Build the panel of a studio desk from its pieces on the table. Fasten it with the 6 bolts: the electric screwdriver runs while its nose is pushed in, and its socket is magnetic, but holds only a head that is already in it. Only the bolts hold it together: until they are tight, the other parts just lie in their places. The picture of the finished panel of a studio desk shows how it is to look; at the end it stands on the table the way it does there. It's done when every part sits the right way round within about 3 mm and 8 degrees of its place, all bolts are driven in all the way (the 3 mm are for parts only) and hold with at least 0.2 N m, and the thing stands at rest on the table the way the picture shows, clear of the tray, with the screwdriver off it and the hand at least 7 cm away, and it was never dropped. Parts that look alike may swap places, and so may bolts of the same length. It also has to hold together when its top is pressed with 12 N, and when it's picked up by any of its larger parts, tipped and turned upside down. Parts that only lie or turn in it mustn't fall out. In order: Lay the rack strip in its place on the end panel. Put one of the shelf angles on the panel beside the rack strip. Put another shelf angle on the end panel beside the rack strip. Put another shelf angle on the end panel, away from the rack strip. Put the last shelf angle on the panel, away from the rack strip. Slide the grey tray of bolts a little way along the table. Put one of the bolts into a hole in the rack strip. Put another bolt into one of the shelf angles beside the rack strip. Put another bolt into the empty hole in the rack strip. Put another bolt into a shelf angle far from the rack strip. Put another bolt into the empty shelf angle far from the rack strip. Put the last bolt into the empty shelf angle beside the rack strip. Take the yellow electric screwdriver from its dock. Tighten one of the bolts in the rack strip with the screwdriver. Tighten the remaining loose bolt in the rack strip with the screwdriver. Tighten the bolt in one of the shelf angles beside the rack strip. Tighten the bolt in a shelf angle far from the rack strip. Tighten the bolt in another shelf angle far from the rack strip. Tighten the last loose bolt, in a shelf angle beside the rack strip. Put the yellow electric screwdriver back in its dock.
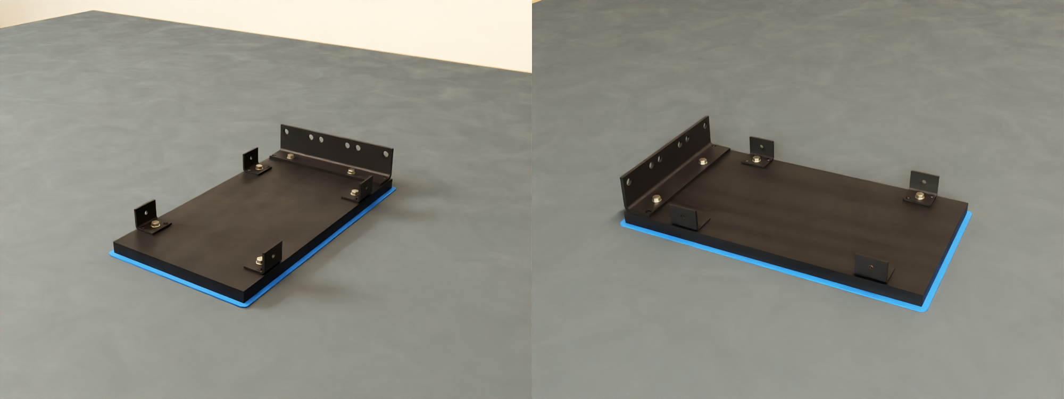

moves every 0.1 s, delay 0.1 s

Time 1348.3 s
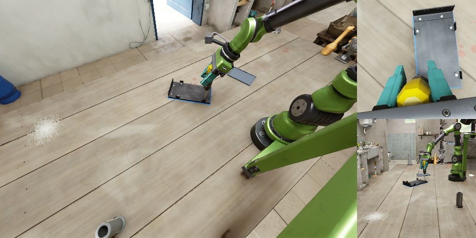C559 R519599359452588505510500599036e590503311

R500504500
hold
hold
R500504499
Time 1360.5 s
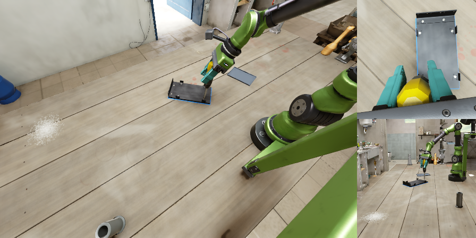C559 R519595359452588502505500600036e590503308

R498485500
R490487503
R476493506500501499500
R465497509500502499500
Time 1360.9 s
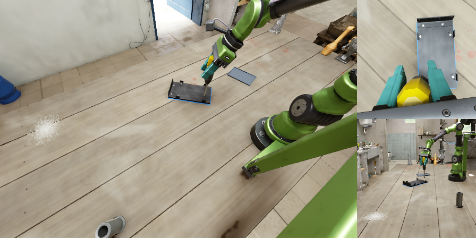C559 R517589359452588502505500600036e589503305

R459498510500502501500
R459498510500502501500
R462500509500503501500
R468502507
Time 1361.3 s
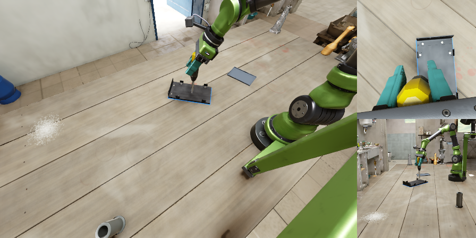C559 R501589363453588503508500600036e590506327

R477503505500501500500
R486502503
R494502501
R499502500
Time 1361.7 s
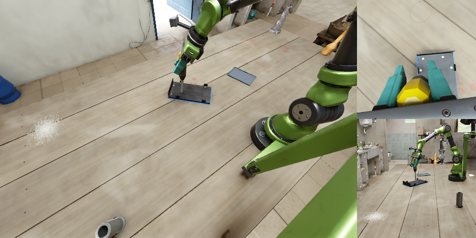C559 R490590365453588504510501599036e583509336

hold
hold
hold
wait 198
R499501500
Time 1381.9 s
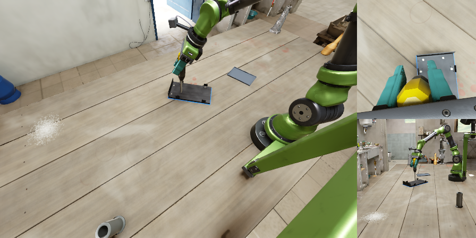C559 R489591365453588504510500600036e583509336

R497504500
R494506500
R492507500
R493508501e495505509
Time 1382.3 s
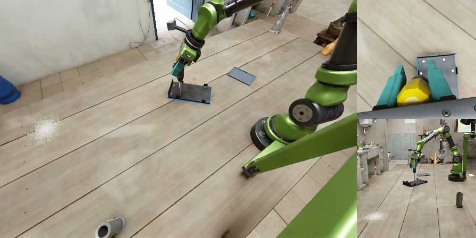C559 R488593365453588504510500600036e582510338

R495508501
R497507500
R499506500
R500505499
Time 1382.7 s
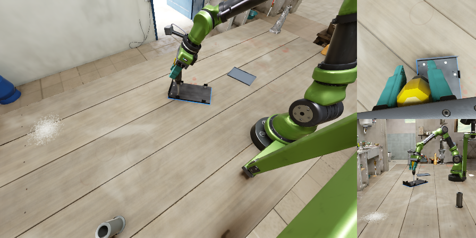C559 R486597365453588504510500600036e579512341

R500503500
R500502500
R500501500
R501502500
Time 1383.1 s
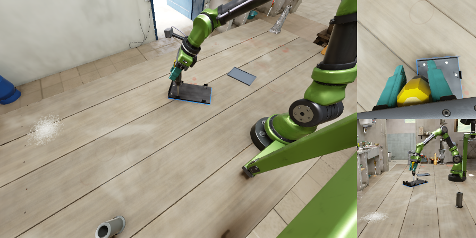C559 R485598365453588504510500600036e579512341

R500502500
R500502500
R500503500
R500504500
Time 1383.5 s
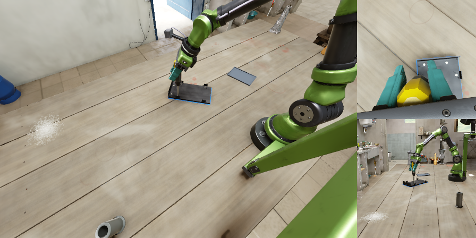C559 R485599365453588504510500599036e578513341

R500505500
hold
R501504500
hold
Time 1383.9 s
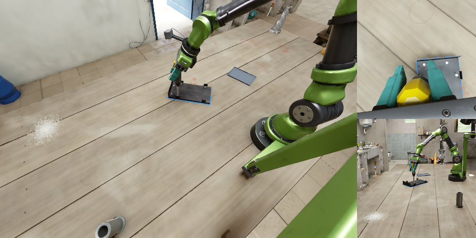C559 R485599365453588504510501599036e578513342

hold
R500504500
hold
hold
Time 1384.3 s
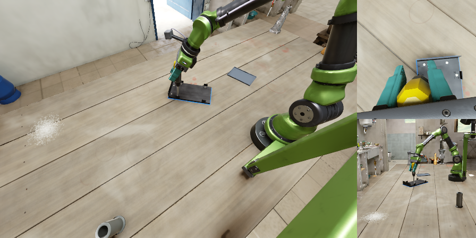C559 R485600365453588504510501599036e578513342

R500504500
hold
R500504500
hold
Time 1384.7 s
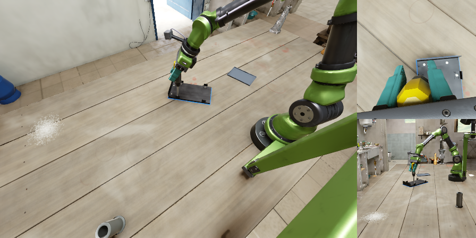C559 R485600365453588504510501599036e578513342

hold
R501504500
hold
hold
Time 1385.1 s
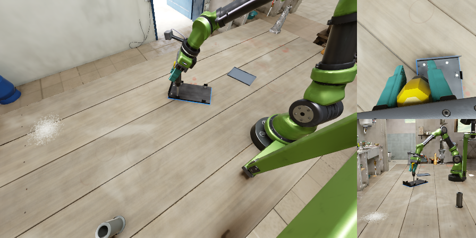C559 R485600365453588504510501599036e578513342

R500504500
R500505500
hold
hold
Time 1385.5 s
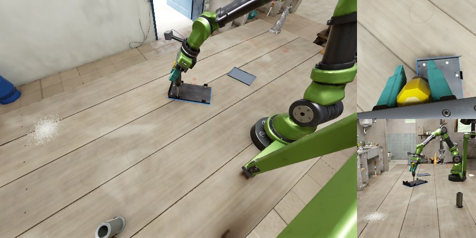C559 R485600365453588504510501599036e578513342

hold
hold
hold
R501505500
